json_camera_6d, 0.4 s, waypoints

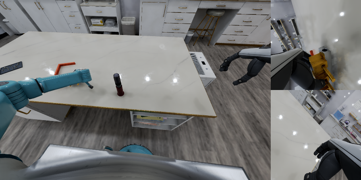R 374 -60 357, 0 57 82, -8 -82 57, 59, tips 15 10 124, 21 84 125, 4 84 125. L -455 -85 657, -86 37 37, 7 79 -61, 35, tips 14 -20 124, 21 -69 124, 3 -72 125. Base. Camera 534, 0 -57 -82
{"right": {"position": [0.374, -0.060, 0.357], "rotation": [-0.997, 0.062, -0.044, -0.076, -0.816, 0.573], "gripper": 0.059, "thumb": [0.015, 0.010, 0.124], "index": [0.021, 0.084, 0.125], "middle": [0.004, 0.084, 0.125]}, "left": {"position": [-0.455, -0.085, 0.657], "rotation": [0.512, 0.497, 0.700, 0.074, 0.787, -0.613], "gripper": 0.035, "thumb": [0.014, -0.020, 0.124], "index": [0.021, -0.069, 0.124], "middle": [0.003, -0.072, 0.125]}, "base": [0.000, 0.000, 0.000]}

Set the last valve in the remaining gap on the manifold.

{"right": {"position": [0.373, -0.061, 0.357], "rotation": [-0.997, 0.062, -0.043, -0.076, -0.815, 0.574], "gripper": 0.059, "thumb": [0.015, 0.010, 0.124], "index": [0.021, 0.084, 0.125], "middle": [0.004, 0.084, 0.125]}, "left": {"position": [-0.458, -0.083, 0.660], "rotation": [0.517, 0.499, 0.696, 0.073, 0.784, -0.617], "gripper": 0.020, "thumb": [0.021, -0.044, 0.119], "index": [0.020, -0.060, 0.122], "middle": [0.004, -0.063, 0.123]}, "base": [0.000, 0.000, 0.000]}
